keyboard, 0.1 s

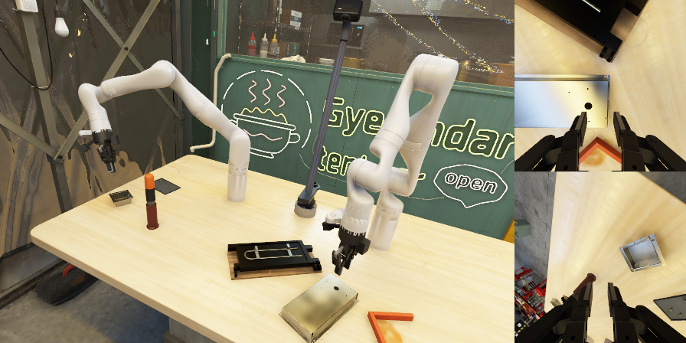R -558 535 1109, 32 85 -41, -6 45 89, 22. L 318 618 708, 0 100 0, 75 0 66, 38. Camera 1484, 3 42 91, 100 -8 0

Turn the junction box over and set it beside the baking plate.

R> a6 f7 w13 k2 q3 j1
